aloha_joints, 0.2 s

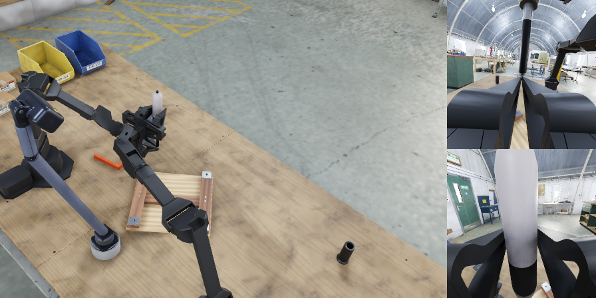R joints 86 24 54 -87 73 -103, 295 41 448, 97 22 2, 22 -97 0, 32. L joints 49 0 126 135 55 37, 278 43 279, 9 -99 13, -100 -9 4, 2. Camera -453 -778 1339, 59 43 -69, 66 -74 10
[0.849, -0.003, 2.203, 2.354, 0.965, 0.652, 0.03, 1.492, 0.411, 0.941, -1.522, 1.271, -1.800, 0.48]

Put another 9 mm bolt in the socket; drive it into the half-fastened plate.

[0.849, -0.003, 2.199, 2.347, 0.959, 0.657, 0.00, 1.492, 0.411, 0.941, -1.522, 1.272, -1.801, 0.32]
